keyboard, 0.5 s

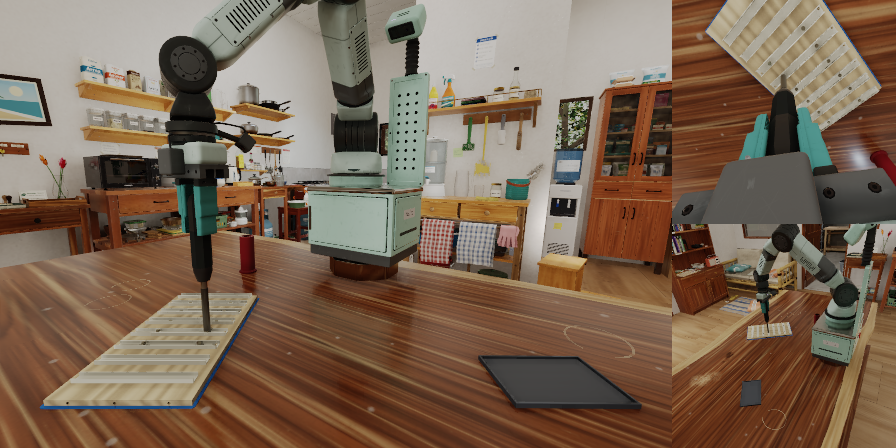R -212 79 461, 0 100 1, -84 0 54, 28. Camera 270, 0 16 99, 100 -1 0

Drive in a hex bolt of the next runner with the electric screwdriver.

> d1 f4 w1 x28
